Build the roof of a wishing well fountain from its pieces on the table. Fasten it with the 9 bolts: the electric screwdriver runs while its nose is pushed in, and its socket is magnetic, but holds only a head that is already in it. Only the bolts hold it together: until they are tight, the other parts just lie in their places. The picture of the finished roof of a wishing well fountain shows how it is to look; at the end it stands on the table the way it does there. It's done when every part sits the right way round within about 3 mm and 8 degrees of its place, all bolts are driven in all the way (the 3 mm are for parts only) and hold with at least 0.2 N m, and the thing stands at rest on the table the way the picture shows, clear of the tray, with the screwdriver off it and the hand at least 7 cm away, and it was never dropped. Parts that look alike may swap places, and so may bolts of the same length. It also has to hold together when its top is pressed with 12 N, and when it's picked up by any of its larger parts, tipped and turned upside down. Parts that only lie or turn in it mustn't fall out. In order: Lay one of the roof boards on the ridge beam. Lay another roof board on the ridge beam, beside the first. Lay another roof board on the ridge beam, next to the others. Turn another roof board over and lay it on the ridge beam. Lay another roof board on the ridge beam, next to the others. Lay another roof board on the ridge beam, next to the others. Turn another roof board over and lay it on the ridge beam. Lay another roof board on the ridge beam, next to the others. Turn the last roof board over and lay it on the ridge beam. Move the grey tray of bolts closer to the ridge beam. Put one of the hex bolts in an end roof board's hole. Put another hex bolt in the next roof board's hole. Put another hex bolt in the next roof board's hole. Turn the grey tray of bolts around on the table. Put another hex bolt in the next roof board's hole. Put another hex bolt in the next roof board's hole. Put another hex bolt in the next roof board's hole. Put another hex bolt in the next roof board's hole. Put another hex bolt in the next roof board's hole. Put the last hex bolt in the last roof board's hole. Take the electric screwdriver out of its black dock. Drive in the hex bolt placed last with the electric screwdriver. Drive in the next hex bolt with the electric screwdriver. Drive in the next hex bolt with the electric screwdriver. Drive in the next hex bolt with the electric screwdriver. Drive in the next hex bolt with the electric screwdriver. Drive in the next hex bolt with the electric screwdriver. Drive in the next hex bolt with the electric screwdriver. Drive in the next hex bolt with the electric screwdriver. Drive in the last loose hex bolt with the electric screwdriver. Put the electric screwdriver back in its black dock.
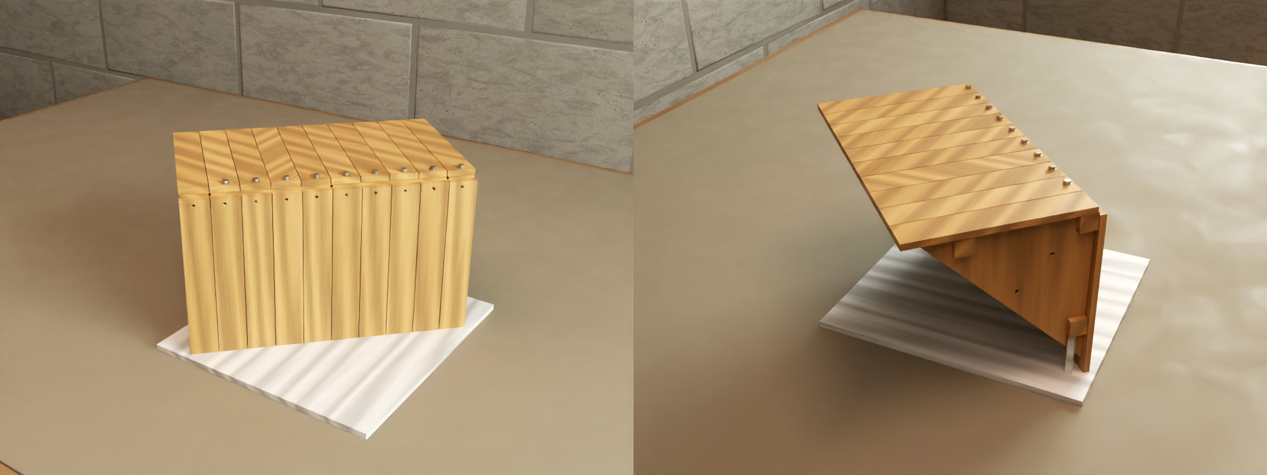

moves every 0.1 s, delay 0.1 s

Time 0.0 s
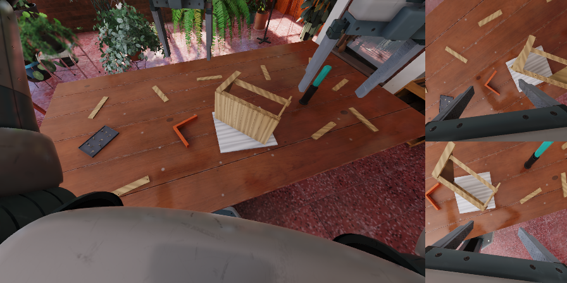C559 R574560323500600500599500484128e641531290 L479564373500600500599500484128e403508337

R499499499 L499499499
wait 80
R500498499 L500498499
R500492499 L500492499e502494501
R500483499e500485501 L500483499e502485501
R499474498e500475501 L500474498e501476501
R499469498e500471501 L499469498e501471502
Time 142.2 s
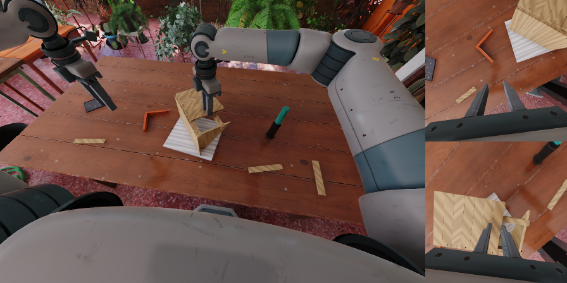C559 R494614358500600501545501411026e576545332 L401597350501600500587499451044e343535288

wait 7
R501499498
R502498498
hold
hold
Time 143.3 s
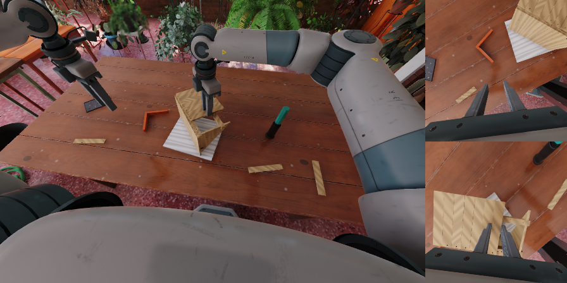C559 R494615358500600501545501411026e576545332 L401597350501600500587499451044e343535288

hold
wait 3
R501499499500500500514
R501499499500500500504
hold
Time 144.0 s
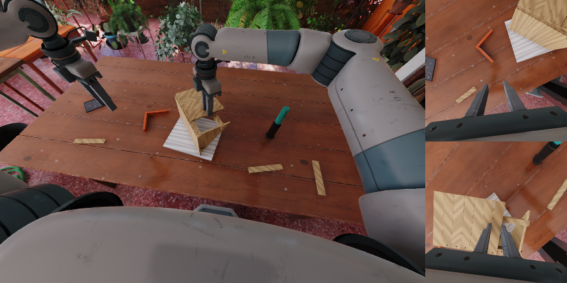C559 R494614358500600501545501411035e576545332 L401597350501600500587499451044e343535288

R500497498
R500495498
R501494498
R501494499500500500514
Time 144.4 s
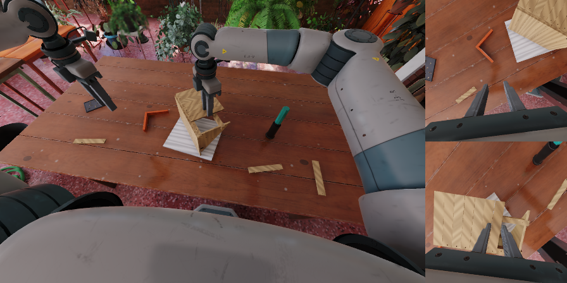C559 R494614358500600500545501411030e576545332 L401597350501600500587499451044e343535288

R501495499
R501496499
hold
hold
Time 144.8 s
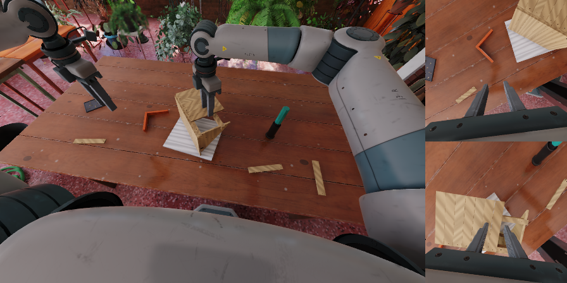C559 R494612358500600500545500411044e576544332 L401597350501600500587499451044e343535288

hold
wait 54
R505495498 L507498497500500500506
R512488495 L517498494500501500500
R525482491500502500500 L531497491500503500500
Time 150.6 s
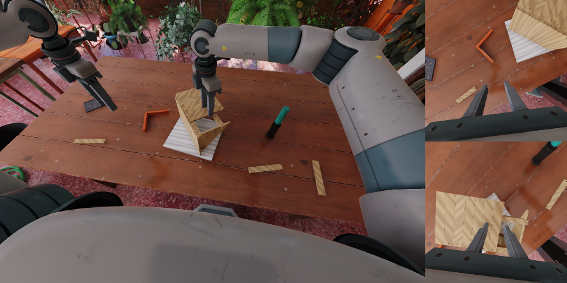C559 R495612358500600500545500411044e576544332 L402597350501600500587499451050e343535288

R539480486500504500500 L546496487500505500500
R551482481500506500500 L557496485500507500500
R559484478500508500500 L563496483500508500500e526475537
R563487477500509500500 L565496483500509500500
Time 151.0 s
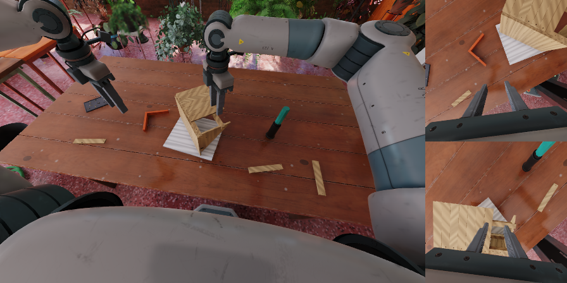C559 R508606353500600501540501408044e593540327 L418596345500600500584500445050e349528298

R565489477499510500500 L566497482500509500500
R565491477499511500500 L566499481500510499500e540474544
R566492477499513500500 L566500481500511499500
R566493477499514499500 L566501482499512499500
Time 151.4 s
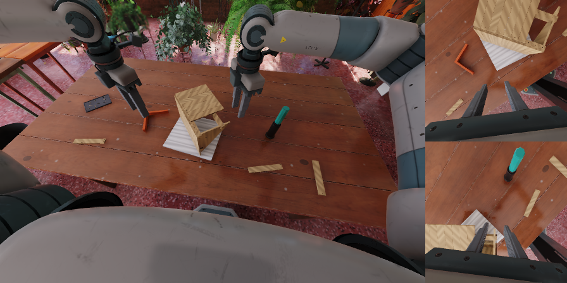C559 R530602345499600501529501404044e614538317 L439596339500600501577501436050e362519313

R566494478499514499500 L567502482499512499500e555479545
R566494478499514499500e553498457 L567503482499512499500
R566494477499514500500 L567504481500513499500
R566494476500514500500 L566505481500513499500e567487539
